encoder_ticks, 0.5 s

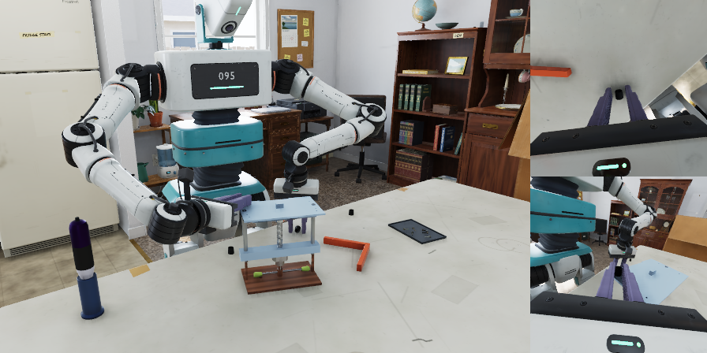R joints 66 33 -90 59 -21 93 -112, 407 -71 204, -56 82 -14, 82 57 0, 16. L joints 57 42 -97 123 -118 88 48, 253 173 16, -16 12 -98, -60 -80 0, 30. Torso joints 401. Base. Camera 1258 -416 542, -86 41 -29, 44 90 -2
2795,2425,1029,2718,1804,3109,770,16,2702,2525,945,3442,707,3047,2590,30,401,0,0,2048

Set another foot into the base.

2797,2426,1028,2721,1801,3106,773,31,2702,2525,945,3441,707,3046,2590,0,401,0,0,2048
